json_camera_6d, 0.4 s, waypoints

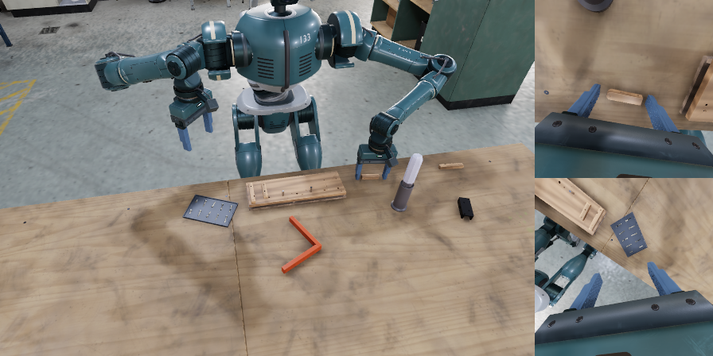R -184 -110 910, 2 71 70, -51 61 -61, 80. L 348 -9 1145, 2 71 70, -100 1 2, 80. Base. Camera 819, -2 -71 -70
{"right": {"position": [-0.184, -0.110, 0.910], "rotation": [0.858, 0.350, -0.376, -0.513, 0.606, -0.607], "gripper": 0.080}, "left": {"position": [0.348, -0.009, 1.145], "rotation": [-0.002, 0.704, -0.710, -1.000, 0.012, 0.015], "gripper": 0.080}, "base": [0.000, 0.000, 0.000]}

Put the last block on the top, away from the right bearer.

{"right": {"position": [-0.184, -0.110, 0.910], "rotation": [0.858, 0.350, -0.375, -0.513, 0.606, -0.607], "gripper": 0.080}, "left": {"position": [0.348, -0.008, 1.146], "rotation": [0.007, 0.704, -0.710, -1.000, 0.019, 0.009], "gripper": 0.040}, "base": [0.000, 0.000, 0.000]}
